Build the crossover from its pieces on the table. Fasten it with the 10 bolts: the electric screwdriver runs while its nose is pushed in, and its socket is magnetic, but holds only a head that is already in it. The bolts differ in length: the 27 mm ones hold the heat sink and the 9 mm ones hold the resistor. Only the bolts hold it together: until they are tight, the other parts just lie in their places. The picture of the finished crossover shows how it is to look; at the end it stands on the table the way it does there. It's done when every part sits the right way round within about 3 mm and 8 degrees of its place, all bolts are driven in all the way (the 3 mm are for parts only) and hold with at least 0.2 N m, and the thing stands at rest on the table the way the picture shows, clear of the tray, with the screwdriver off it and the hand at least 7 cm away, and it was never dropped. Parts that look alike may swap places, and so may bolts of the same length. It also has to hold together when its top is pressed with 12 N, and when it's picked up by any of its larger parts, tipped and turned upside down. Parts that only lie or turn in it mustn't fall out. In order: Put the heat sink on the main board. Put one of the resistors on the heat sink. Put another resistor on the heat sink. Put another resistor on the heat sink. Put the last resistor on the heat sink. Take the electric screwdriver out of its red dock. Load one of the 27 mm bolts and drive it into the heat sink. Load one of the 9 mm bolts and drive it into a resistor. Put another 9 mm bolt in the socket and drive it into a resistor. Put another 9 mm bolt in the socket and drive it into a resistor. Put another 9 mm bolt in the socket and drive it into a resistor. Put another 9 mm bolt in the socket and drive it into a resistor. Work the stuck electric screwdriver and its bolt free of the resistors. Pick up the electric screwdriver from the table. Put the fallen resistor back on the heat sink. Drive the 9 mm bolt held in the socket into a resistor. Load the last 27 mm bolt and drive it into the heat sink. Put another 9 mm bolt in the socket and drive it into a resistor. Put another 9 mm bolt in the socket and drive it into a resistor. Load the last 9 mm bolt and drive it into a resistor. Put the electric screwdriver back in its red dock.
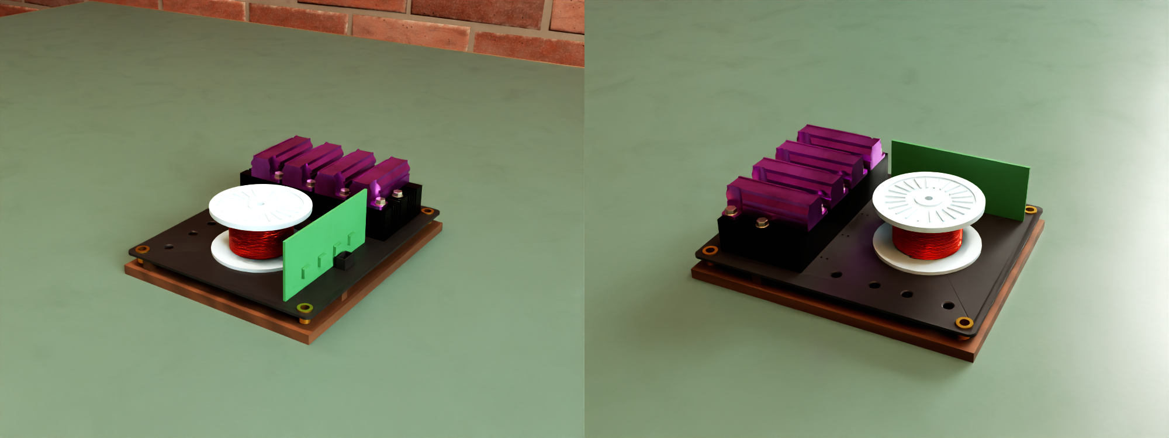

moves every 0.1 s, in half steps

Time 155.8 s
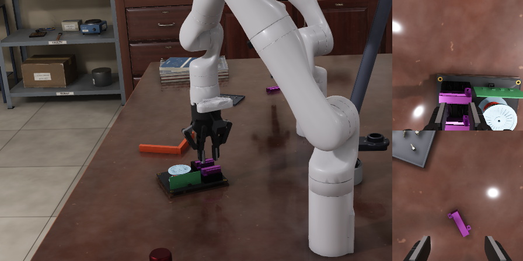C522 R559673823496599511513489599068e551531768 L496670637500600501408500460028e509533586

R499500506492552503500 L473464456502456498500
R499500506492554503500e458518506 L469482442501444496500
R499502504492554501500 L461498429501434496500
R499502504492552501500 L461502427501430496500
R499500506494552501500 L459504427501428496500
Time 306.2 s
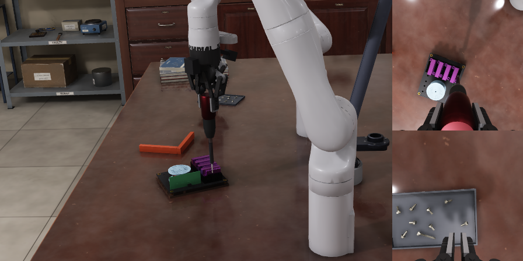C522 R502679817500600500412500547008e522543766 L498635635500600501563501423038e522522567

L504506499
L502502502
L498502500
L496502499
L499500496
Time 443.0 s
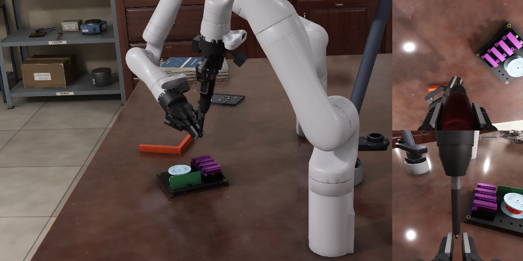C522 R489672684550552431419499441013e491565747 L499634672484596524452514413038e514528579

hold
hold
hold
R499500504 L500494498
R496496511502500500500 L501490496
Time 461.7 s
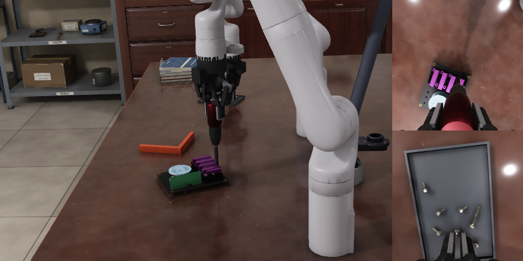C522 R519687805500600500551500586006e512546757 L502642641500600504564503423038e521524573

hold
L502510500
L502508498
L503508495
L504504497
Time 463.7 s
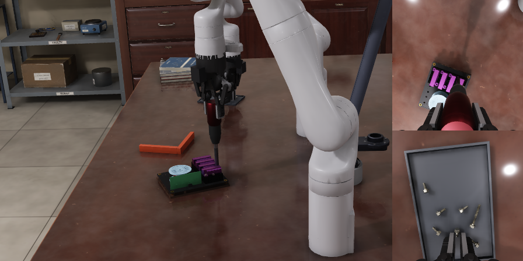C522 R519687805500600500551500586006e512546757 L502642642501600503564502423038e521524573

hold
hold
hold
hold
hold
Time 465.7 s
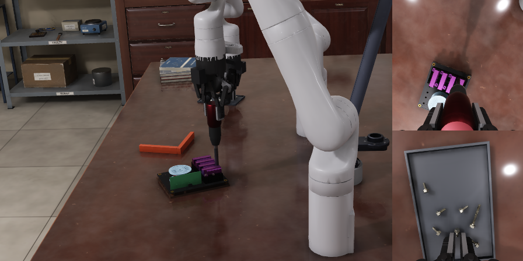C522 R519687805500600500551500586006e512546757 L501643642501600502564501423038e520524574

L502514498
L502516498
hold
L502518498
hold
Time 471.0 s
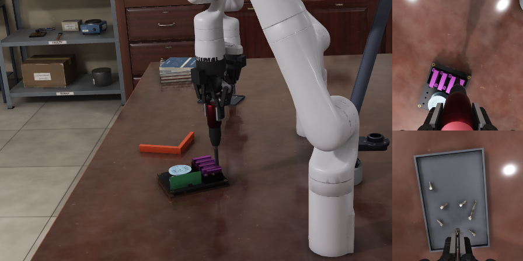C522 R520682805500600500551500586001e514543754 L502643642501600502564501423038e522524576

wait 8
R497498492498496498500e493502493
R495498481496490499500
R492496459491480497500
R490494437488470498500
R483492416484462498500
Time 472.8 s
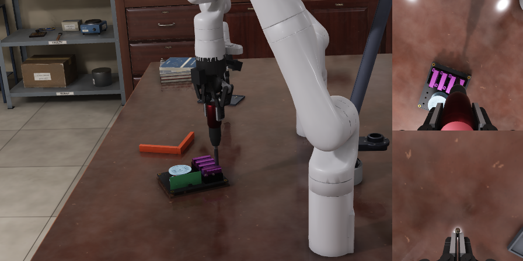C522 R513679771507597476497524597001e516538744 L502643642501600502564501423038e522524576

R478492396475452508500
R481490392473452510500
R482490394472454512500
R482490394472456514500e498500498
R480490398472456516500
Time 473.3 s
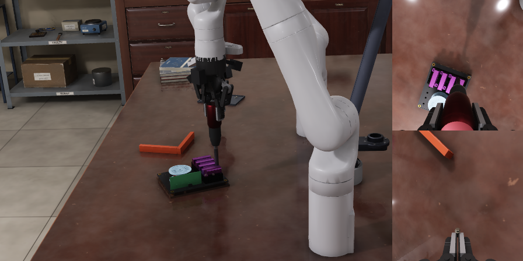C522 R508676743512590459455542579001e517536741 L502643642501600502564501423038e522524576

R480492396470456517500
R480492396470458519500
R478492396469460521500
R478492398469460523500e483516507
R478494398469462523500
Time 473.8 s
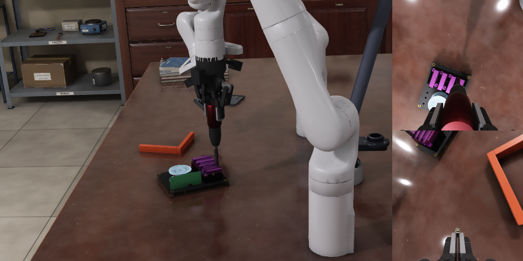C522 R503674716517580442422547542001e514539742 L502643642501600502564501423038e522524575

R480492396469462525500
R478492396468464527500
R478490396468466529500
R478490396468468529500e469530509
R478490396466470531500
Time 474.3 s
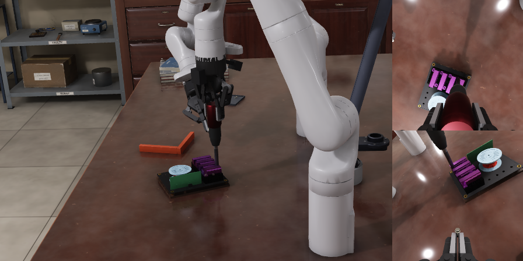C522 R498672691521568429406534505001e507545744 L502643642501600502564501423038e522524575

R480490396466470531500
R481494404468474531500
R484500411472478529500e462544502
R491508427479486521500
R495516440486492514500
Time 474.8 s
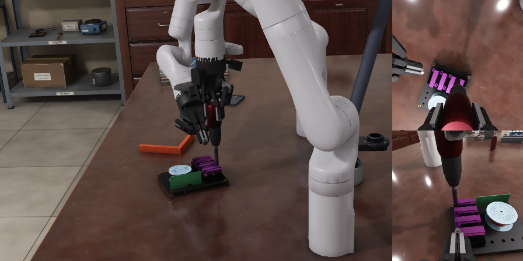C522 R494670666524553419403506475001e497556745 L502643642501600502564501423038e522524576

R496520458493496507500
R500520476
R498516490
R500512498
R500506500
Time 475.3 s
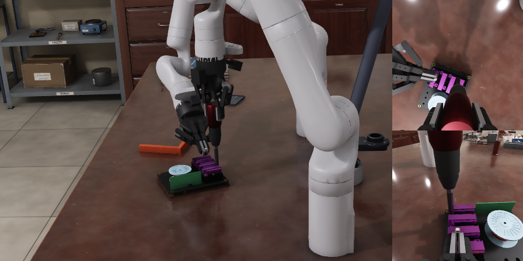C522 R494675658525550417404500472001e493561744 L502643642501600502564501423038e522524576

R500504500
hold
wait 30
L502516498
L502512498
L502504498
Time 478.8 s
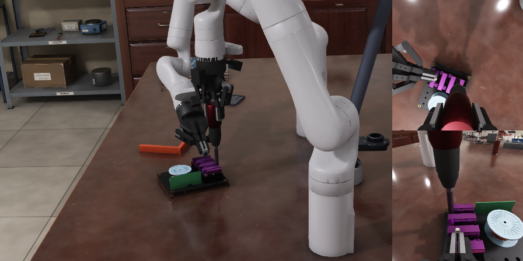C522 R494675658524550417404500472001e493561744 L502643642501600502564501423038e522524575

L502494498
L502482498
L504470497
R498498502 L504448501
R499492504 L501436506500500500500
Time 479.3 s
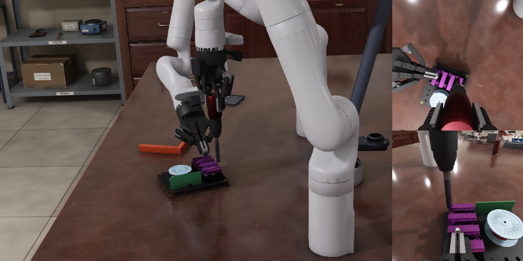C522 R494675658524550417404500472001e493561744 L502635642501600502564501423038e525522573

R498484510 L496426513502500502500
R495478519500498500500 L493416521505500503500
R492480529502494498500 L495412533509500505500
R490488540503492493500 L499416545511500508500
R492498544505488491500 L498432555514500512500
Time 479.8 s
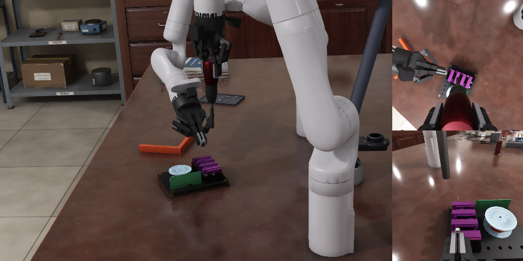C522 R492670665529551419405503468001e496557744 L501615650496599509563510423038e531520570

R491508548505486491500 L496456563516500512500
R493514546506484489500 L492490566518500511500
R493516548506482489500 L494522566516500512500
R493516546506482489500 L495552557514502512500e485508519
R493516550506482489500 L495566549514502510500
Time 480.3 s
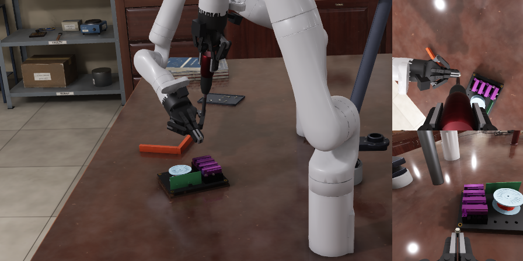C522 R490673677543552426411512457001e492562743 L500616665487597521561525425038e531520574

R495516545506484489500 L496570537511500506500
R494514539507486491500e479528485 L496564529507500505500
R496510527505490493500 L497552521505500503500
R499506518503492495500 L496538513
L495524505
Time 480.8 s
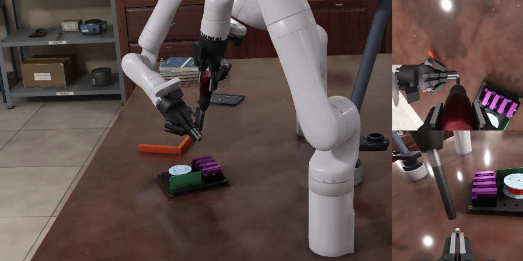C522 R489676686554552434417521448001e488568741 L498632672483595527560531427038e527523580

R501502504 L496516503
L498508500
hold
hold
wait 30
R500498498
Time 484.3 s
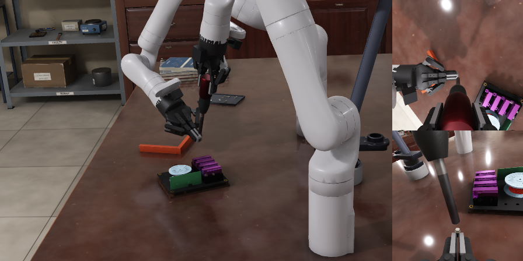C522 R489676686554552434417521448001e487569741 L498634672483595527560531427038e526524581

R501494496
R501490492
R501488492
R499490494
R500492498
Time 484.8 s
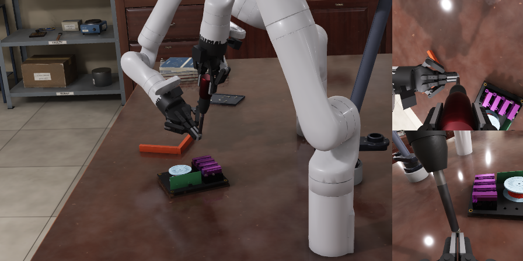C522 R489674685554552434417521448001e488567741 L498634672483595527560531427038e526524581

R502494498
R504494499
R504496501
R505496503
R505496503 L498502500500502502500
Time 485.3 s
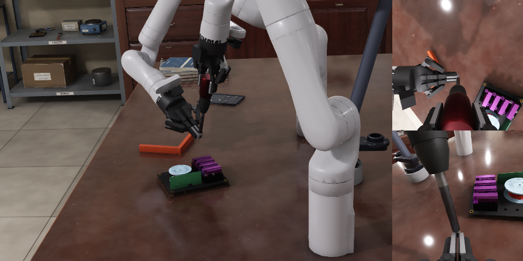C522 R489673685554552434417521448001e489566741 L498633672483595526560531427038e526524581

R502496500495496507500 L500502500499516506500
R502496498488492514500 L500502500495530509500
R499494496484492517500 L498502500494536511500
R497496496486494516500 L498502500494538511500
R497494494488494514500 L498502498494538511500
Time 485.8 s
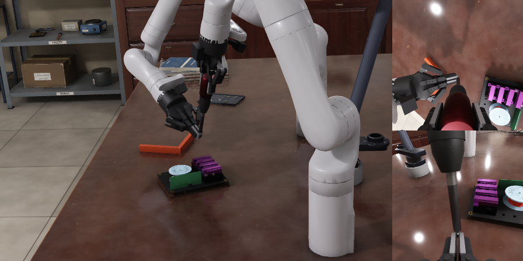C522 R489673685552553433418509444002e490565744 L498633672483595527542531415038e524524580

R499494496490494512500 L498502500492538511500
L500504502494538511500
R500496498 L498504500494538511500
R500498498498500500500 L498506500493538509500e477508497
R500498498 L498504500494540511500
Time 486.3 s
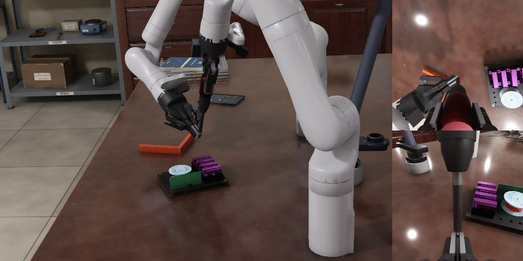C522 R489673685550553432419500441002e491565746 L498633672484595526504527404038e521525580

L500504500494540511500
L498504500493538509500
L500504500493538509500
L498504500493538509500
L500504500494538511500
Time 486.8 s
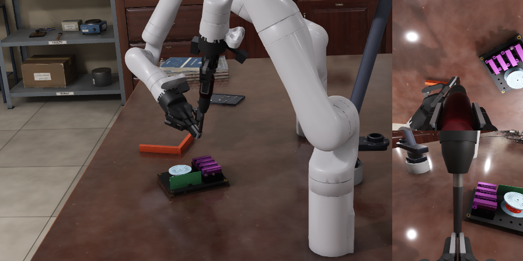C522 R489673685550553431419500441002e491565746 L498633672484596525468519407038e517527579

L500502500494536511500
L500502500497524507500
hold
L500502500500502500500
hold
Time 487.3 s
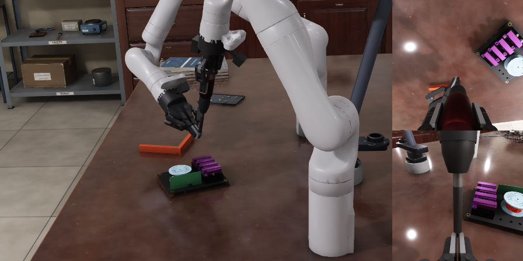C522 R489673685550553431419500441001e491565746 L498633672484595525452515414038e515527579

hold
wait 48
R500498500500500500514
R500498500500500500507
hold
hold
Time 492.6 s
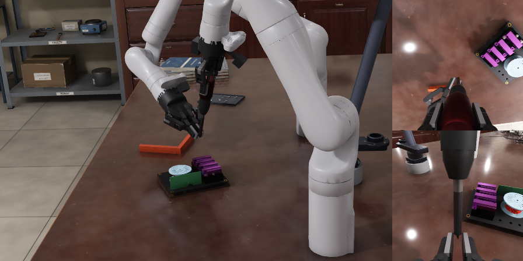C522 R489672684550553431420500441013e491565746 L498634672484596525452514414038e515528579

L500494502
R497498505 L500492500
R495496509 L501488496
R493492523502502500500 L504484489500496498500
R496492537506502501503 L505484483499490496500
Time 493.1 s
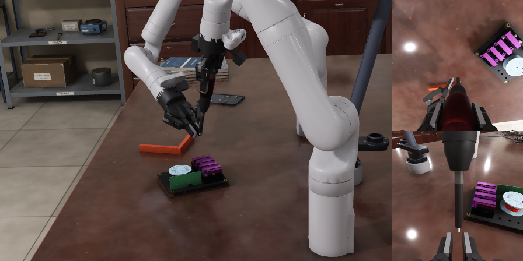C522 R488672687550553431419500441013e491564747 L499632671484596525453515413038e516527578

R499494557512504502500e519474505 L503486477499482494500e506494485
R505498572516506502496 L497490470499476492500
R512502589523508503500 L493496467498470488500
R519508598525508504500 L491500467498464486500
R519508600527510506500e539456506 L488504463496460486500
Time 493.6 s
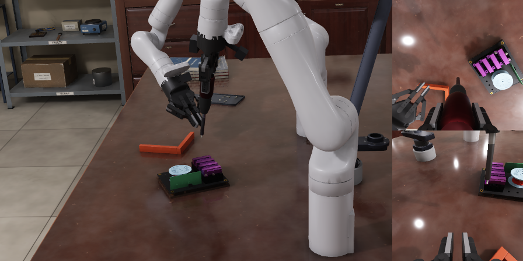C522 R489671704546563437416506446011e499556750 L498631664487597521472517405038e518525574

R520510602529510506500 L490504463496460486500
R519506598529510508500 L492504463496462488500
R520506602528512508500 L490504463496462488500
R518504603528512508500 L493504465496462488500
R518506604527512506500e532470499 L491504465494460489500
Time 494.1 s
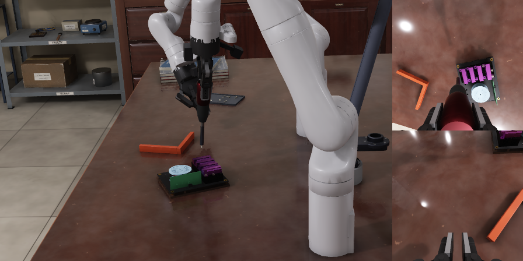C522 R495673730535579450410513457011e510546752 L496632655492599514509515401038e520524572

R516506605528512508500 L491504465494460489500
R518508606526512508500 L490504463493460491500
R518508604526512508500 L490504461493460491500
R520510604526514508500 L492504463493462491500
R520508602526514510500e529482504 L491506465493464493500
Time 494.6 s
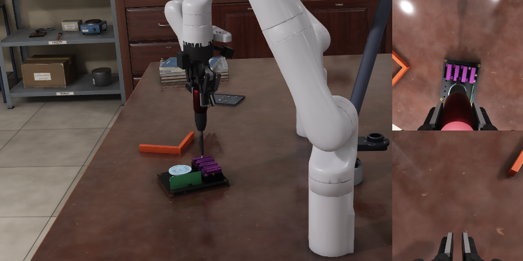C522 R499676758524591466405515471011e518540755 L493634645498600507545507411038e520524571

R520506604526514512500 L494504473493470495500
R518504603524516513500 L495502481495478497500
R518504604524516513500 L498500486497486496500
R520504604524516513500 L499500492498492498500
R520504602524514513500e522494515
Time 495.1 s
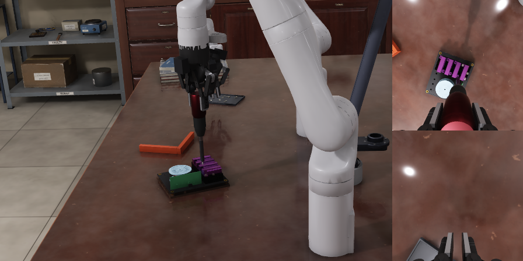C522 R505677787510599486401508489011e525537759 L492635639501600502563501423038e521523571

R518506592520514511500
R514508579518512511500
R511506559513508508500
R508502537509506507500
R501500518
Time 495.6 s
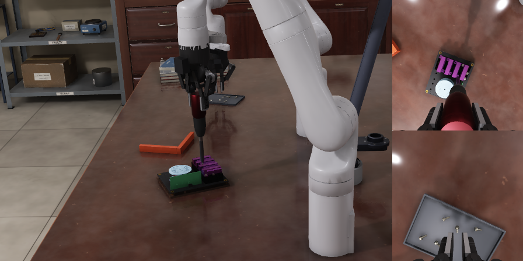C522 R508679805501600498400501499011e530537764 L492635639501600502563501423038e521524572

hold
R498500498
R500500500
hold
hold
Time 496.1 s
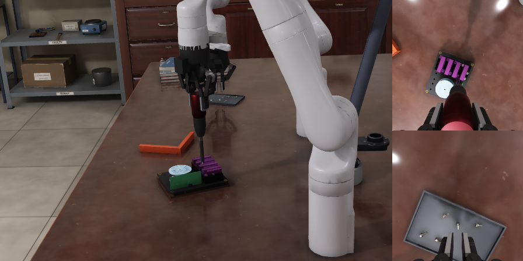C522 R509679806500600500400500500011e530537764 L492635639501600502563501423038e521524572

hold
hold
hold
hold
hold
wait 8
